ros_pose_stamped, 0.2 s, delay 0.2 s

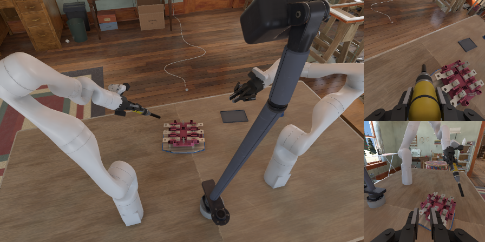R 388 -239 250, -25 94 -24, 97 26 0, 18. L 471 232 217, 34 -58 -74, -62 -73 29, 36. Camera -408 223 989, 68 -17 -71, -25 -97 -1
right_pose: {position: {x: 0.3882, y: -0.2392, z: 0.2503}, orientation: {x: -0.479, y: -0.624, z: -0.377, w: 0.489}}
right_gripper: {position: 0.0180}
left_pose: {position: {x: 0.4708, y: 0.2321, z: 0.2165}, orientation: {x: 0.890, y: -0.276, z: 0.269, w: 0.243}}
left_gripper: {position: 0.0359}

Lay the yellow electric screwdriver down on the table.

right_pose: {position: {x: 0.3882, y: -0.2391, z: 0.2504}, orientation: {x: -0.479, y: -0.624, z: -0.377, w: 0.489}}
left_pose: {position: {x: 0.4745, y: 0.2642, z: 0.1864}, orientation: {x: 0.841, y: -0.318, z: 0.339, w: 0.276}}
left_gripper: {position: 0.0000}
